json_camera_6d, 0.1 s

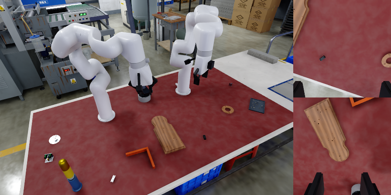R -9 -35 876, 19 76 63, -98 10 18, 47. L 307 -106 990, 7 80 60, 66 -48 58, 89. Camera 858, -6 -80 -60
{"right": {"position": [-0.009, -0.035, 0.876], "rotation": [-0.073, 0.646, -0.760, -0.979, 0.099, 0.179], "gripper": 0.047}, "left": {"position": [0.307, -0.106, 0.990], "rotation": [-0.749, -0.356, 0.558, 0.659, -0.484, 0.575], "gripper": 0.089}}

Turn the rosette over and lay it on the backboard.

{"right": {"position": [0.002, -0.021, 0.875], "rotation": [-0.378, 0.687, -0.621, -0.881, -0.060, 0.470], "gripper": 0.008}, "left": {"position": [0.345, -0.081, 1.006], "rotation": [-0.901, -0.203, 0.382, 0.427, -0.563, 0.708], "gripper": 0.089}}
